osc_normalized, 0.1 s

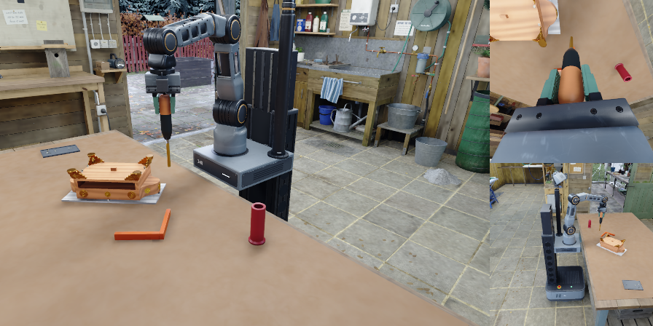R 426 130 317, 0 0 -100, -84 55 0, 34. Base. Camera 903 994 549, -63 -67 -39, -74 68 3

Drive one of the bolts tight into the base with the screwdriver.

[0.029, -0.140, -0.012, 0.013, 0.001, -0.084, 0.58, 0.000, 0.000, 0.000]
